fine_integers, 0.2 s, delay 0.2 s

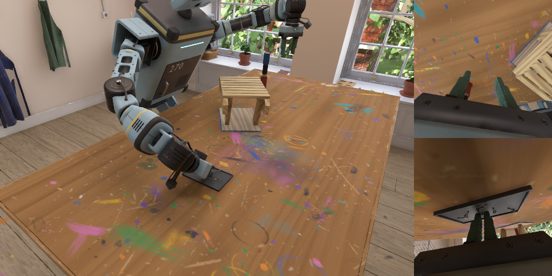R 574 -426 19, 5 71 -71, -100 7 0, 6. L 520 320 282, 0 -1 -100, -49 -87 0, 52. Base. Camera 974 -1011 563, -50 71 -50, 81 58 2
57352,-42623,1860,-16876,18087,6963,617,52017,32003,28227,30314,-8003,85,5198,0,0,0

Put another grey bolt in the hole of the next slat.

55973,-41247,4043,-16629,18581,7186,19,52015,32001,28246,30311,-8009,82,5198,-10,-5,-1
